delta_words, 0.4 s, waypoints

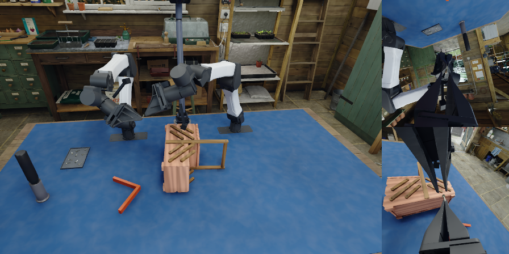R -185 461 756, 80 45 -39, -19 -42 -88, 1. L -150 444 758, -93 36 2, -19 -43 -88, 15. Camera 744, 1 55 83, 100 -2 0

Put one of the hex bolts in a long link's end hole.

R right 0 tipaway 0 close 1 L left 12 down 5 near 2 tipaway 0
